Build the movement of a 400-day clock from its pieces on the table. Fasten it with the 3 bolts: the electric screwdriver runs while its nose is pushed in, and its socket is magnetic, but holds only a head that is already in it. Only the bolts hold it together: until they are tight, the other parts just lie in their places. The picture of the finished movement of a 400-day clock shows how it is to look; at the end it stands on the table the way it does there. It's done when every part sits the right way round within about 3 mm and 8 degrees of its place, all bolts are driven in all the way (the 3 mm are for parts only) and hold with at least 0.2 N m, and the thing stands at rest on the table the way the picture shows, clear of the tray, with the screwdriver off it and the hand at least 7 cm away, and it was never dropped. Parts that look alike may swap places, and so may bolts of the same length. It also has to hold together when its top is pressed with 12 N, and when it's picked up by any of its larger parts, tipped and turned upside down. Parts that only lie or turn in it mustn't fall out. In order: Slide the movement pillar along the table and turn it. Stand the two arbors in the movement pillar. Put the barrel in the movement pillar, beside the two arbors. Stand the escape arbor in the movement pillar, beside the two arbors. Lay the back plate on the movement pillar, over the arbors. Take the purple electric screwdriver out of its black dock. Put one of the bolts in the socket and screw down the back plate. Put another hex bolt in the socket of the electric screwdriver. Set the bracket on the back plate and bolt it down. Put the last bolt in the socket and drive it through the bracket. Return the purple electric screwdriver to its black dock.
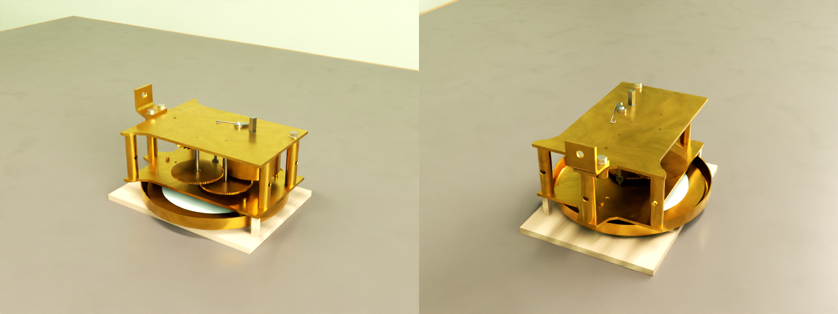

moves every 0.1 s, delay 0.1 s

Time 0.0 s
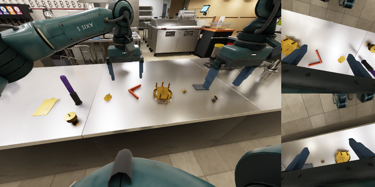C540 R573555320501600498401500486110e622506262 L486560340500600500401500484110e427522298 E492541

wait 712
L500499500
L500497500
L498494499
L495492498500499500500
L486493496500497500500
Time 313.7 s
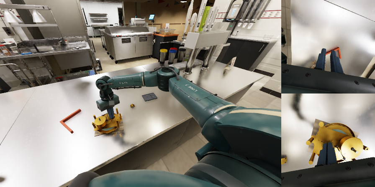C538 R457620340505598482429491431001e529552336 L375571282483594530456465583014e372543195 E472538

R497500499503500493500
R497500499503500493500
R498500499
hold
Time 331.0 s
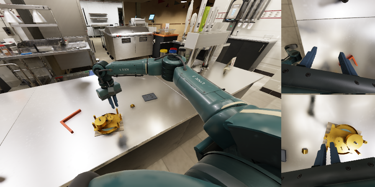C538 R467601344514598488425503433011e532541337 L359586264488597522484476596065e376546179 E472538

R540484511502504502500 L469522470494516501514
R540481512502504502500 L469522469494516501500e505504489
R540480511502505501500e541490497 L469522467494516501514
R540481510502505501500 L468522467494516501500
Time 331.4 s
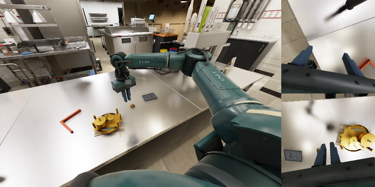C538 R485592349510599491421502439011e552536338 L345595250491598516508485598087e379545172 E472538

R540482510502504501500 L468522467495516501508
R540483510502504502500 L469524467495516500500
R539482510502504502500 L469523467495516500500
R540483510502505502500 L469523467495517500500
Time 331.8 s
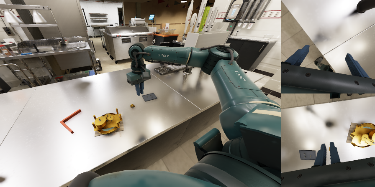C538 R502585353506600494417502445011e570534335 L331606236495599510532492594100e381545170 E472538

R540484510502505502500 L469523468495517499500
R540484511502504501500 L469524468495516499500
R536484510502504501500 L472522469495515499505
R529487507501503501500 L476519473496513500500
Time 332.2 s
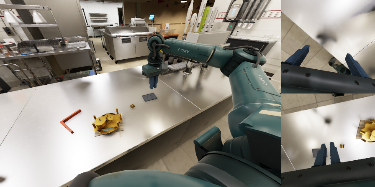C538 R520577358503600497413501450011e586534329 L318616222498600504554498584100e379546173 E472538

R521491504501502501500 L482513480497510500500
R513494503 L489508489498506500497
R506496502500501500500 L495504495499503500500
hold
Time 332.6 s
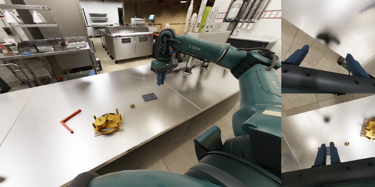C538 R528574360501600498412500453011e593534325 L312622215500600500564500577102e377549178 E472538

hold
hold
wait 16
E507500
E528500
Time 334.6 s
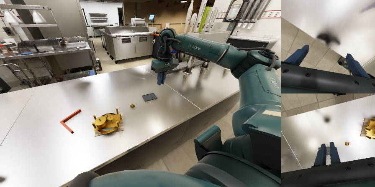C538 R528573360501600498412500453011e593534325 L312622215499600500565501576102e377549178 E472538

E558500
E592500
E620500
E638500
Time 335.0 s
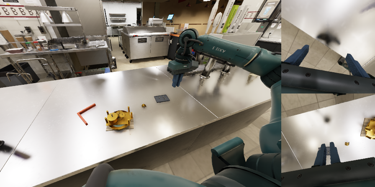C538 R554573352501600498404500472011e610534304 L313622253499600500579501562102e369549205 E484538

E645500
E639500
E622500
E594500
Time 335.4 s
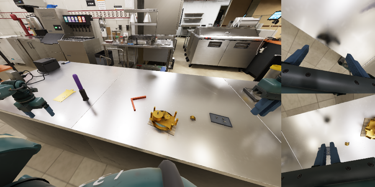C538 R615573300500600498405500532011e633534229 L360622357499600500600501506102e378549285 E519538

E559500
hold
hold
hold
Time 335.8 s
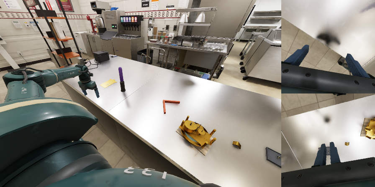C538 R631573260499600498420500561011e626534187 L409622396499600501596501473102e403549322 E537538

hold
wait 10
B500501499
B499505496
B499511492
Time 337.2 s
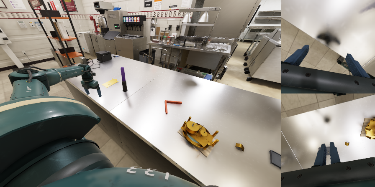C538 R632574259499600498421500562011e626534185 L411622397499600501596501472102e404549323 E538538

B498518487
B498524483
B497528479
B497531476
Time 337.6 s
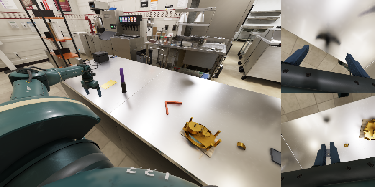C538 R632574259499600498421500562011e627534185 L411622397499600501596501472102e404549321 E538538

B497533475
B497535474
B497535474
B497533475
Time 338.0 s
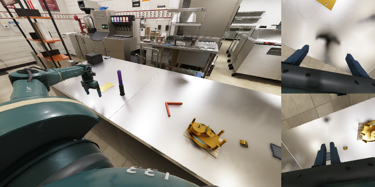C538 R632573259499600498421500562011e628534185 L411622397499600501596501472102e405549321 E538538

B498530477
B498527480
B498523483
B498517487
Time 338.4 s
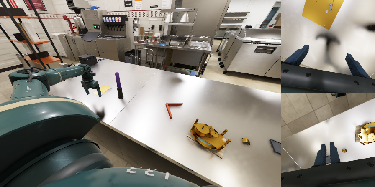C538 R632574259499600498421500562011e627534185 L411622397499600500596501472102e404549321 E538538

B499510492
B499505496
B499504497
B497508494
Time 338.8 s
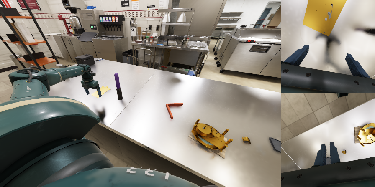C538 R632574259499600498421500562011e626534185 L411622397499600500596501472102e404549323 E538538

B495514489
B493521484
B492527481
B491531478
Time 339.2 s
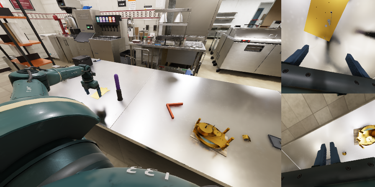C538 R632574259499600498421500562011e627534186 L411622397499600501596501472102e405549322 E538538

B490533475
B489534473
B489534474
B490534475
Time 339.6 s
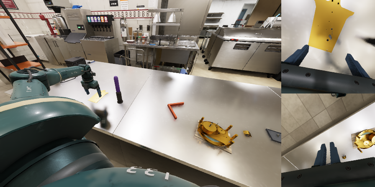C538 R632573259499600498421500562011e628534186 L411622397499600501596501472102e405549321 E538538

B491532476
B491528479
B492523483
B494517487
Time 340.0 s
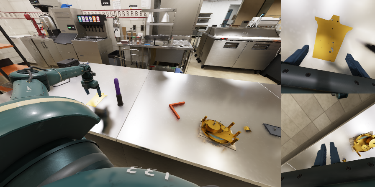C538 R632573259499600498421500562011e627534185 L411622397499600500596501472102e405549322 E538538

B497511491
R501501500 B499505495
hold
hold
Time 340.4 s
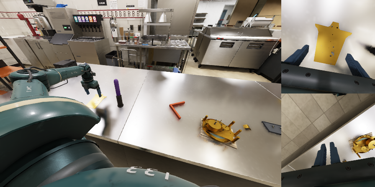C538 R632573259499600498421500562011e626534185 L411622397499600500596501472102e404549323 E538538

hold
hold
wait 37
L501500501
L502502502
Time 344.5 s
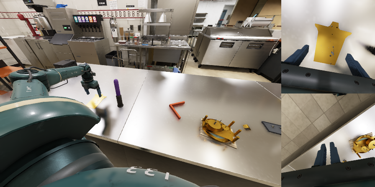C538 R632574259499600498421500562011e626534185 L411622397499600501596501472102e404549323 E538538

L504505503
L504508504
L503509504
L501510503
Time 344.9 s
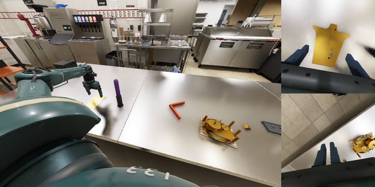C538 R632574259499600498421500562011e626534185 L412624398500600500596501472102e406550324 E538538

L501507501500501500500
L500504500
hold
hold
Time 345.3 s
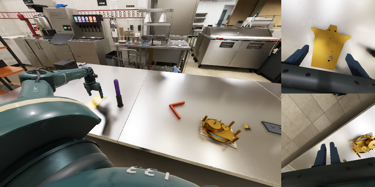C538 R632574259499600498421500562011e626534185 L412627399499600500596501471102e407551326 E538538

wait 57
L500502500
L500506500
L499512500
L499517500
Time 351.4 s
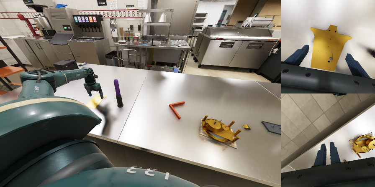C538 R632574259499600498421500562011e626534185 L412629399500600501596501471102e407551326 E538538

L499518500
L499516500
L499510500
L500505500
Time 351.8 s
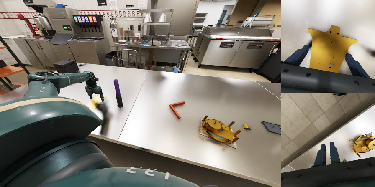C538 R632574259499600498421500562011e626534185 L412636399500600500596500471102e409554327 E538538

L500503500
hold
L500503500500500501478
hold
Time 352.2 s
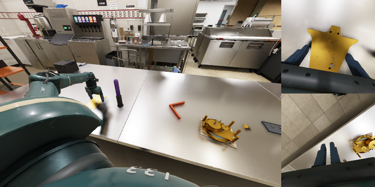C538 R632574259499600498421500562011e626534185 L412636399500600501596500471102e410554328 E538538

hold
hold
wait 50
L500501500
L500499500
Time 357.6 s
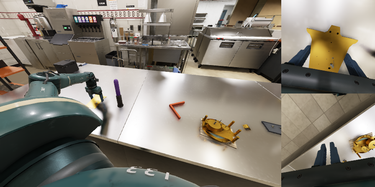C538 R632574259499600498421500562011e626534185 L412636399500600501596500472090e410554328 E538538

L500494500
L501487499
L501479498
L501474495
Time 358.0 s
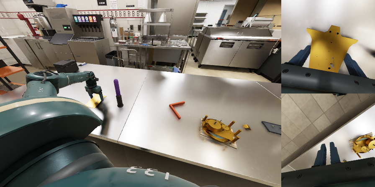C538 R632573259499600498421500562011e626534185 L412633399499600501596501471090e408553326 E538538

L505472487
L509471478
L511470471
L512469467
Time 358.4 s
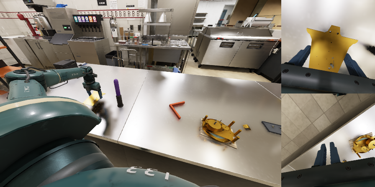C538 R632573259499600498421500562011e626534185 L414622393499600501596501472090e401547320 E538538

L512469465
L512470465
L515472466e486493475
L519475468
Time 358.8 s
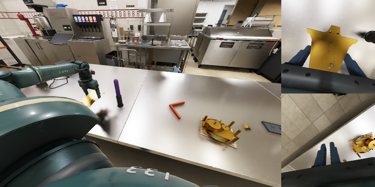C538 R632574259499600498421500562011e626534185 L420609379499600501596502472090e393541308 E538538

L526482474
L534488478
L542494481499503499500
L546498482499506500500
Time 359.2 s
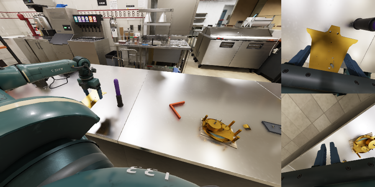C538 R632573259499600498421500562011e626534185 L431601367499600501596501472090e390539302 E538538

L547499483499510500500
L546498484500513500500
L545499483500515500500
L546500483500517500500
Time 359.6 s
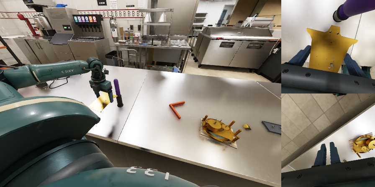C538 R632573259499600498421500562011e626534185 L451600359499600501591501459090e393541309 E538538

L547499484500518500500
L547498485500517500500
L546498485500517500500e528510530
L545499485500518501500
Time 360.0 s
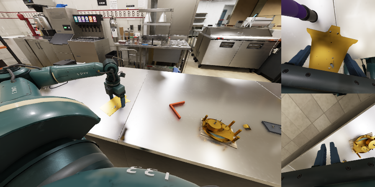C538 R632573259499600498421500562011e626534185 L472600352499600502577502437090e402546320 E538538

L546499484499518501500e535509530
L547498484499518500500
L546497484500518500500
L545498483500518501500e543508524
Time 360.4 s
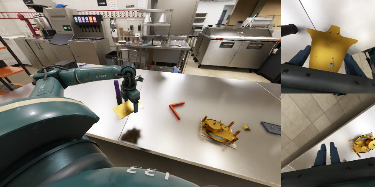C538 R632575259499600498421500562011e626535185 L492601345498600502557502418090e417552333 E538538

L545498484500518500500
L545498484500518500500
L545498484499517501500
L546499484500517501500
